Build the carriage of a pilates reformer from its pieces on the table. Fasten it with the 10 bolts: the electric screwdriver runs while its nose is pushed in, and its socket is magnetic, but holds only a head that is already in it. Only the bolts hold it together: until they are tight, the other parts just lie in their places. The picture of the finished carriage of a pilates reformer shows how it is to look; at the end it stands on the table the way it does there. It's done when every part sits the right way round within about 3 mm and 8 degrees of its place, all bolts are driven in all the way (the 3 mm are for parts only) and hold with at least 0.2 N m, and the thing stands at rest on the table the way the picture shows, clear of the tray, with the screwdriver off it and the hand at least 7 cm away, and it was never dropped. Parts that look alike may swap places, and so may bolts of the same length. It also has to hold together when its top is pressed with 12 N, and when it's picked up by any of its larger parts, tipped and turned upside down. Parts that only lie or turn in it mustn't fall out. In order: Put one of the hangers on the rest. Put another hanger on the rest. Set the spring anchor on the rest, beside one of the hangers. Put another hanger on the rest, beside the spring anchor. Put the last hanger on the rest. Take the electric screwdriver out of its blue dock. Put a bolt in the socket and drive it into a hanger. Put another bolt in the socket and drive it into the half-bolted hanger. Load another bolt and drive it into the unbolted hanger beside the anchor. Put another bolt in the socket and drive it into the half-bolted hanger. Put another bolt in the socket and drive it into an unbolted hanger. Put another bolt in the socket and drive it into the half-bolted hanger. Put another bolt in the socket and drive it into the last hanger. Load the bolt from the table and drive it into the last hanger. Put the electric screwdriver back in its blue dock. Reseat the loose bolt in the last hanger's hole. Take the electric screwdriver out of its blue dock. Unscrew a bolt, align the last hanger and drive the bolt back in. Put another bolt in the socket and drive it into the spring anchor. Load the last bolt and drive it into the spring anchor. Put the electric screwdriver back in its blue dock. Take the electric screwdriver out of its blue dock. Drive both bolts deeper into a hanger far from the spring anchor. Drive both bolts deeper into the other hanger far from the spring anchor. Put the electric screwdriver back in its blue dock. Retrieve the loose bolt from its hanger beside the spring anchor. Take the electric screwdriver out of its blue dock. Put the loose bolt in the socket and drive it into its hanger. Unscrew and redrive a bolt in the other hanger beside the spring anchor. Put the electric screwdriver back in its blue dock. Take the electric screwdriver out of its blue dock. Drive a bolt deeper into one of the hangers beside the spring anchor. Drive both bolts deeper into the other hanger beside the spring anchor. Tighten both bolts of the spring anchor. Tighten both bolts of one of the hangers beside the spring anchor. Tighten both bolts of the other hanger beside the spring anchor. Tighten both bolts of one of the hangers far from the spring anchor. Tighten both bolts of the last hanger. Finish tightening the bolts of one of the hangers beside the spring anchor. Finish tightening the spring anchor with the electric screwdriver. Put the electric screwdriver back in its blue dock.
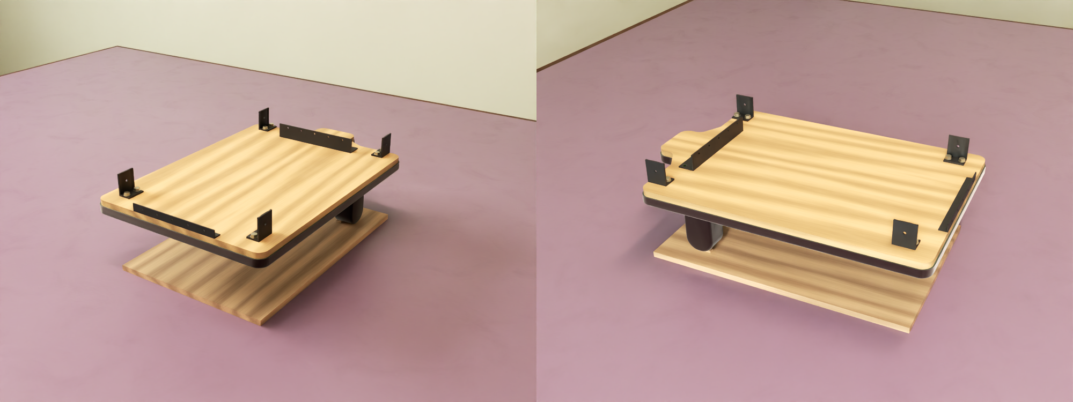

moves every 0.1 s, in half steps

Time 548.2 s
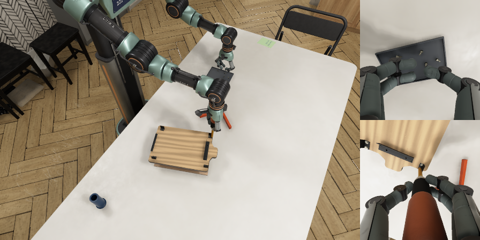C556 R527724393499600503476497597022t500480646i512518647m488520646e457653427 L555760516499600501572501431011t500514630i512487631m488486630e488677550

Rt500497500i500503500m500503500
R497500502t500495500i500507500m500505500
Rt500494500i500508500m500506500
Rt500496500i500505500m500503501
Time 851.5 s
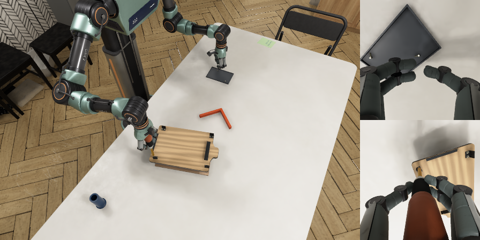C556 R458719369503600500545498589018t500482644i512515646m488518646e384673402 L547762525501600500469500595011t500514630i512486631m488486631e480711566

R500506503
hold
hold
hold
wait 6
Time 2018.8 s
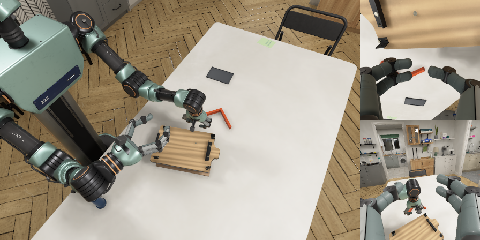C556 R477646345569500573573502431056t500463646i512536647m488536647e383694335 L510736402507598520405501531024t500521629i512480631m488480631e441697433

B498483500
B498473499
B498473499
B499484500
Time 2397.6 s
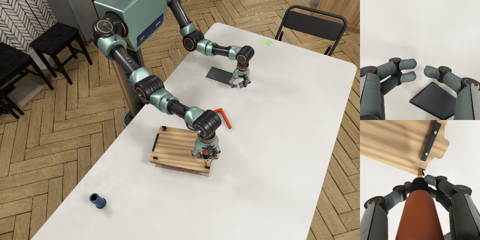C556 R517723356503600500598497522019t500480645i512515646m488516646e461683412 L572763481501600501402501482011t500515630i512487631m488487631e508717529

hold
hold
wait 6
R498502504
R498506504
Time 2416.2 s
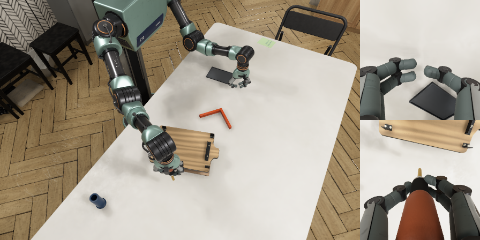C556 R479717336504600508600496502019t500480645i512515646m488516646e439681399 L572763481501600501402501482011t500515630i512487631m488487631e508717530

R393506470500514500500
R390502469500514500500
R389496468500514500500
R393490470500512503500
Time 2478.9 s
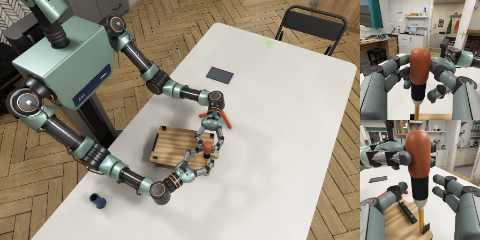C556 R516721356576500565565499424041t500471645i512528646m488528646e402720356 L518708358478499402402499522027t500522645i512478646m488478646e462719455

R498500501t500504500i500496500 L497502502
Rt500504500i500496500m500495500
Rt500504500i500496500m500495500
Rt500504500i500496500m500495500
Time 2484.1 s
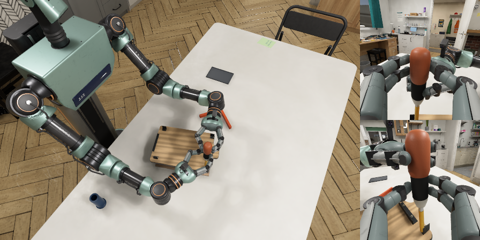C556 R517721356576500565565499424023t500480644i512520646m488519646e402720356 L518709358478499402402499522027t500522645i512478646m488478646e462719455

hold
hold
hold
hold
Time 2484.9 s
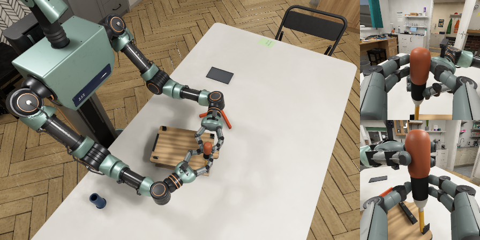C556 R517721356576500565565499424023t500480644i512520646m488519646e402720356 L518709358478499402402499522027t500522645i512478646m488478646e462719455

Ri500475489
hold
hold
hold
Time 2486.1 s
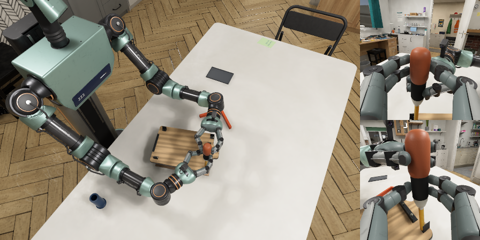C556 R516723356576500565565498424023t500480644i512520646m488519646e403720356 L518711357478499402402499522027t500522645i512478646m488478646e462719455

hold
R498498501 L500502503
R498494501 L500496503
R497490500 L498492501
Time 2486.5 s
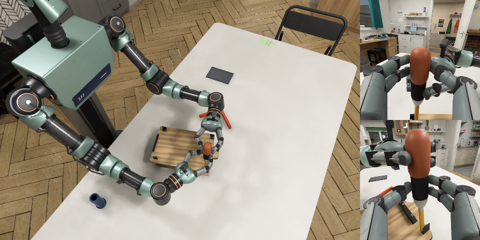C556 R516722356576500565565499424023t500480644i512520646m488519646e403720356 L518710358478499402402499522027t500522645i512478646m488478646e462719455

R497490500t500531485 L498492501
R497490500 L498492501
hold
hold
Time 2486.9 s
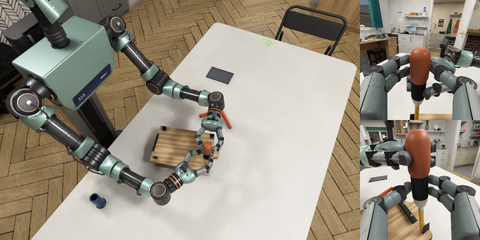C556 R517722356576500565565499424023t500480644i512520646m488519646e402720356 L518709358478499402402499522027t500522645i512478646m488478646e462719455

hold
hold
hold
R497498500
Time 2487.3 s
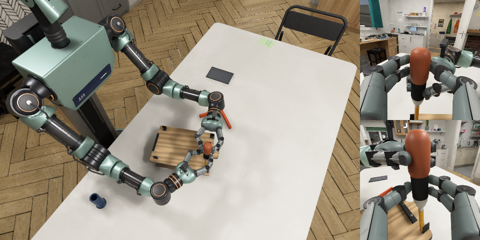C556 R517722356576500566566499424023t500480644i512520646m488519646e402720356 L518709358478499402402499522027t500522645i512478646m488478646e462719455

R498500501 L497502502
R498504501 L497506502
R497508500 L498510501
R497508500 L498510501
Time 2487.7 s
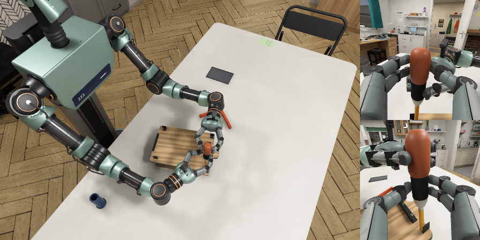C556 R516722356576500566565498424023t500480644i512520646m488519646e403720356 L518710358478499402402499522027t500522645i512478646m488478646e462719455

hold
R497500500 L498502501
R497496500 L498498501
R497492500 L497494502
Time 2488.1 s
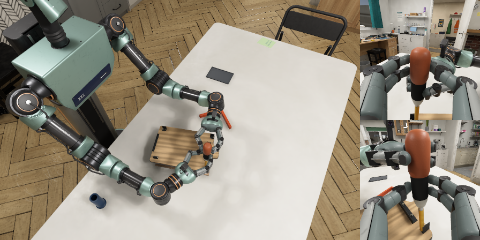C556 R516722356576500566566499424023t500480644i512520646m488519646e403720356 L518710358478499402402499522027t500522645i512478646m488478646e462719455

R497492500 L497494502
R497492500 L497494502
hold
hold
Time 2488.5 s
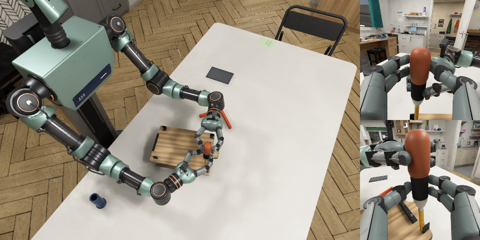C556 R516722356575500566566499425023t500479644i512519646m488519646e402720356 L518709358478499402402499522027t500522645i512478646m488478646e462719455

hold
hold
L498498501
R497498500 L498500501
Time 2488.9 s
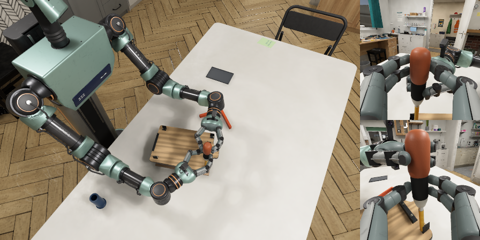C556 R516722356576500566566499424023t500479644i512519646m488519646e402720356 L518709358478499402402499522027t500522645i512478646m488478646e462719455

R497502500 L498504501
R497506500 L498508501
R497510500 L498510501
L501508502
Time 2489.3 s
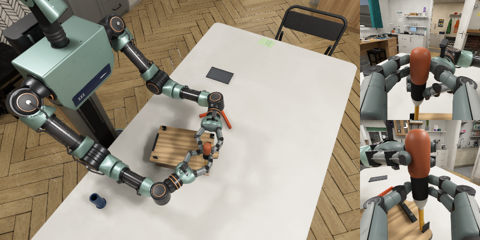C556 R516723356576500566566498424023t500480644i512519646m488519646e402720356 L518710358478499402402499522027t500522645i512478646m488478646e462719455

hold
R499498498 L500500503m500526489
R499494498 L498496501500500500500
R497492500 L498492501
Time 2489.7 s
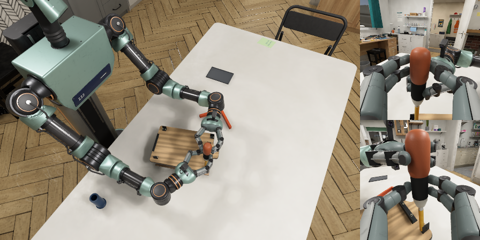C556 R516722356575500566566499425023t500479645i512519646m488519646e403720356 L518710358478498402402499522027t500522645i512478646m488478646e462719455

R497492500 L498492501
R497492500
hold
L497496502
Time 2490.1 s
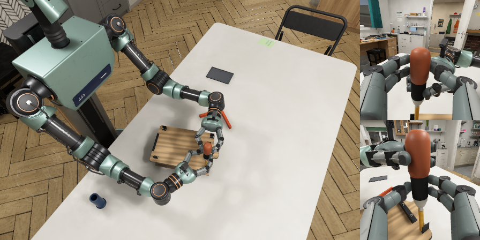C556 R516722356576500566566499425023t500479645i512519646m488519646e402720356 L518710358478499403403499522027t500522645i512478646m488478646e462719455

hold
hold
hold
R497498500 L498500501
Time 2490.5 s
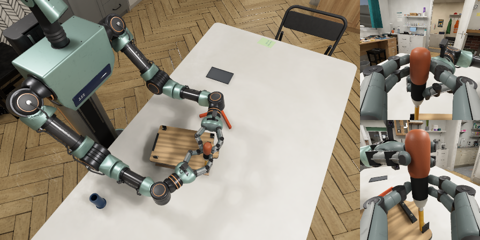C556 R516722356575500566566499425023t500479645i512519646m488519646e402720356 L518709358478499403402499522027t500522645i512478646m488478646e462719455

R497502500 L498504501
R497506500 L497508502
R499508498 L497510502
R500506500t500531485 L498508501
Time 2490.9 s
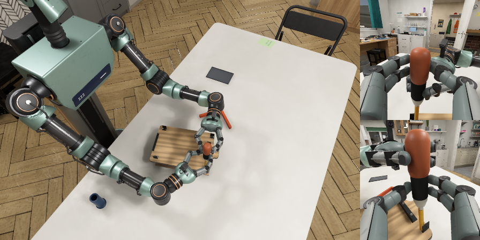C556 R516723356575500566566498425023t500479645i512519646m488519646e403720356 L518710358478498402402499522027t500522645i512478646m488478646e462719455

hold
R500498500 L498500501
R499494498 L498496501
R499492498 L498492501
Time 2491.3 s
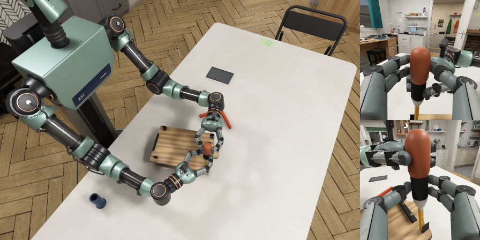C556 R516722356575500566566499425023t500479645i512519646m488519646e403720356 L518710358478498402402499522027t500522645i512478646m488478646e462719455

R500492500
R498492501 L498494501
hold
L497496502
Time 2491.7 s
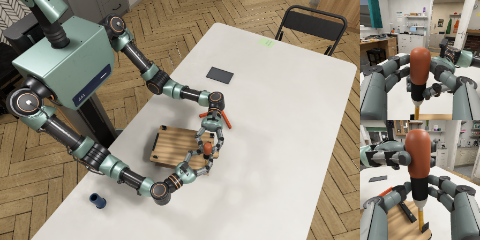C556 R517722356576500566566499424023t500479645i512519646m488519646e403720356 L518710358478499403403499522027t500522645i512478646m488478646e462719455

hold
hold
Rt500527488i500478491m500477490
R499496498500496500500t500512496i500491497m500490497 L498498501500494500500
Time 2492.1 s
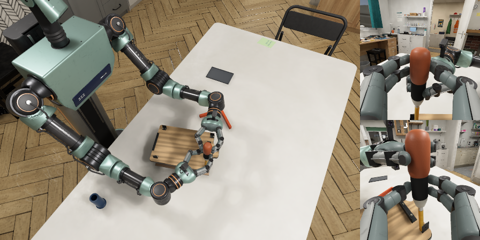C556 R517722356575500566566499425023t500479645i512519646m488519646e403720356 L518709358478499402402499522027t500522645i512478646m488478646e462719455

R499496498500488500500t500499500i500501500m500501500 L496496501500488500500
Rt500498500i500502500m500502500 L496496501500488500500
R497494500t500498500i500503500m500503500
Rt500497500i500504500m500504500 L498494501
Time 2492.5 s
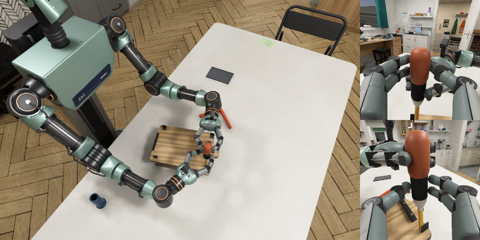C556 R517721355572500570570499428029t500476645i512522646m488522647e405717353 L518709358484499401401499516027t500522645i512478646m488478646e459721456

Rt500493500i500507500m500509500
R498496501t500492500i500507500
R498494501500498500500t500495500 L498492501
R496492501t500499500i500503501
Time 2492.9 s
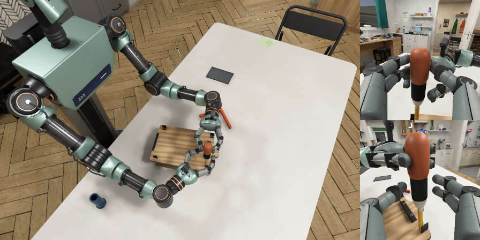C556 R517721355571500570570499429044t500469645i512529646m488530647e405717353 L518709358484499401401499516027t500522645i512478646m488478646e459721456

L496490501
R497494502 L496490501
L496490501
R497492502500504500500 L498492501500504500500
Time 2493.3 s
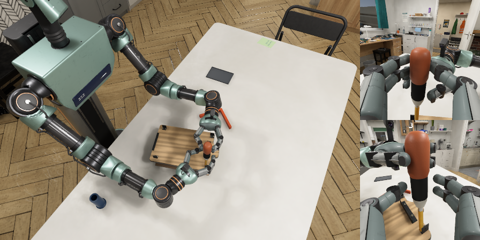C556 R517720355571500570570499429044t500469645i512530647m488530647e405717353 L518708358484499401401499516027t500522645i512478646m488478646e459721456

R497492502500506500500 L498490501500506500500
R497490502500508500500 L500490503500508500500
R497490502500508500500 L498490501500508500500
R497494502500506500500 L498492501
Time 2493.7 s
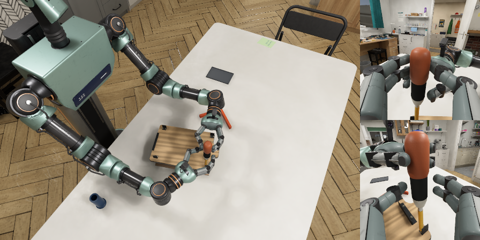C556 R517719355575500566566499425044t500469645i512530647m488530647e403719355 L518707358479499402402499521027t500522645i512478646m488478646e462719455

hold
hold
hold
hold
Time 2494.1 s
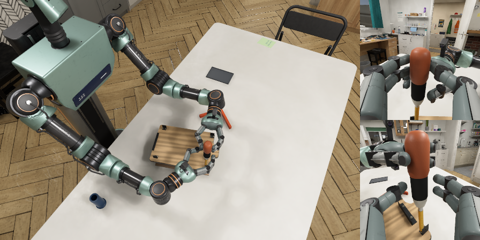C556 R517719355576500566566499424044t500469645i512530647m488530647e403720356 L518707358478499402402499522027t500522645i512478646m488478646e462719455

hold
hold
hold
hold
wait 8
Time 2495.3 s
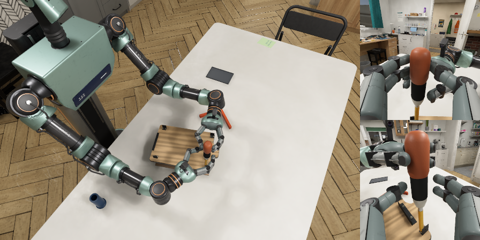C556 R517719355575500566566499425044t500469645i512530647m488530647e403720356 L518707358478499402402499522027t500522645i512478646m488478646e462719455

hold
hold
hold
hold
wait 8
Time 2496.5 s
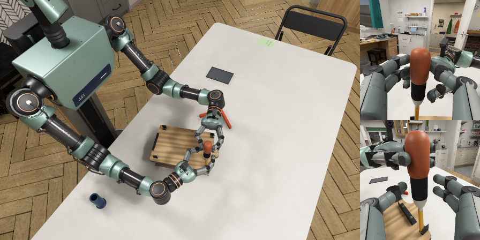C556 R517719355575500566566499425044t500469645i512530647m488530647e403720356 L518707358478499402402499522027t500522645i512478646m488478646e462719455

hold
hold
hold
hold
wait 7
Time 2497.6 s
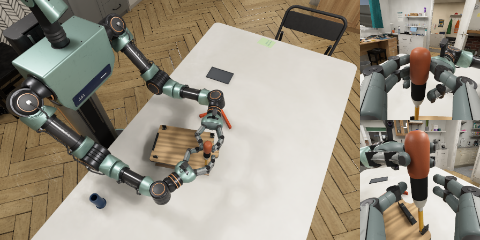C556 R517719355575500566566499425044t500469645i512530647m488530647e403720356 L518707358478499402402499522027t500522645i512478646m488478646e462719455

hold
hold
hold
hold
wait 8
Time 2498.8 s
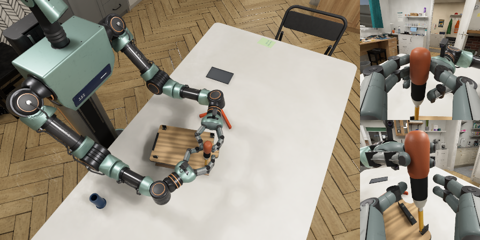C556 R517719355575500566566499425044t500469645i512530647m488530647e403720356 L518707358478499402402499522027t500522645i512478646m488478646e462719455

hold
hold
hold
R501498502 L501498502
R506498501 L506500501
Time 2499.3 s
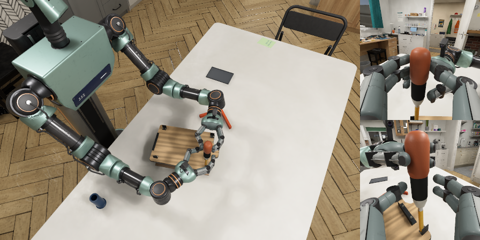C556 R517719355575500566566499425044t500469645i512530647m488530647e403720356 L518707358478499402402499522027t500522645i512478646m488478646e462719455

R511500502500502500500 L513502500
R511502502 L514502499
R508502501 L510500500
L503498500
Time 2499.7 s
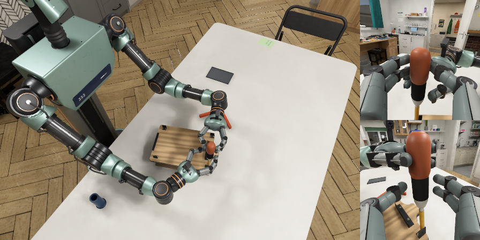C556 R520720355576500565565499424044t500469645i512530647m488530647e405718355 L521708357478499402402499522027t500522645i512478646m488478646e465717454

R497500500 L498498501
R496502501 L497502502
R496504501t500504500i500494500m500495500 L497502502
R496504501 L496504501
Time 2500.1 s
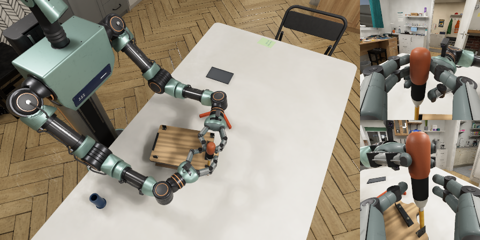C556 R519720355576500565565499424040t500471645i512528647m488528647e405718355 L521708357478499402402499522027t500522645i512478646m488478646e465717454

R497504500t500504500i500494500m500495500
Rt500504500i500494500m500495500 L497500500500502500500
R498498501t500504500i500494500m500495500 L498500501
Rt500504500i500494500m500495500 L498500501500500500500
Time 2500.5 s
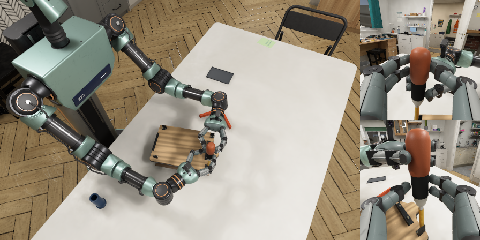C556 R519721355576500565565499424029t500476645i512522647m488522647e405718355 L521708357478498403403499523027t500522645i512478646m488478646e465716454

Rt500504500i500499499m500495500
Rt500504500i500500499m500495500
Rt500510497i500490497m500492498 L498500501
Rt500522491i500479493m500482493
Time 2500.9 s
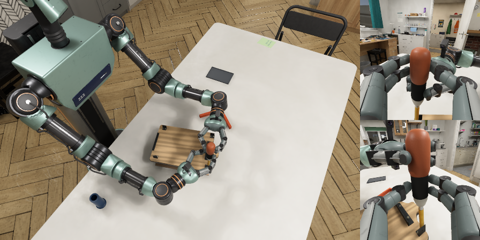C556 R519721355576501565565499424025t500479645i512521647m488520647e405718355 L521709357478498402402499522027t500522645i512478646m488478646e465716454

Rt500532482i500470487m500473487
Rt500531483i500472488m500474488
Rt500531483i500471487m500473488
hold
